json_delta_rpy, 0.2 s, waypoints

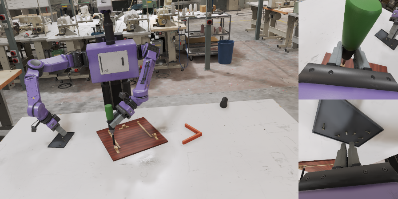R 521 -349 807, -19 45 -87, -91 -41 -1, 8. L 698 -75 918, 30 -82 -49, -94 -34 0, 31. Base. Camera 1825 -63 1562, -89 15 -43, 20 98 -7

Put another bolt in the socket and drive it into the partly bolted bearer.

{"right": {"position": {"x": -1.1, "y": -3.1, "z": -16.3}, "rotation": {"roll": 0.4, "pitch": 0.7, "yaw": -0.8}, "grip": 0.10}, "left": {"position": {"x": -0.4, "y": 0.3, "z": 1.2}, "rotation": {"roll": -0.1, "pitch": -0.1, "yaw": 0.0}, "grip": 0.00}}
